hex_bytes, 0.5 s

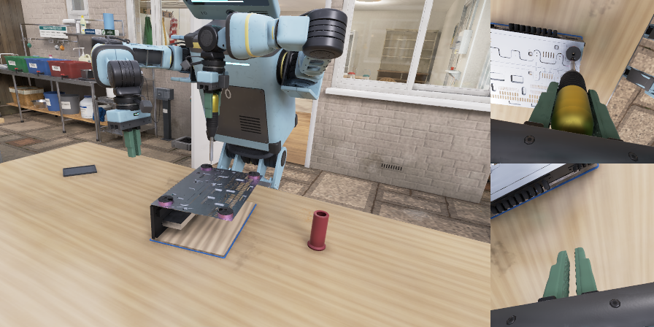R -294 287 825, 7 100 -4, -45 0 -89, 9. L -89 188 940, -1 100 0, 37 1 93, 36. Base. Camera 480, 2 35 94, 100 -5 0

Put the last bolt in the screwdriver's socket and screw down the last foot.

7BE82380E81D73C803E97800800800800800800FF5800800800
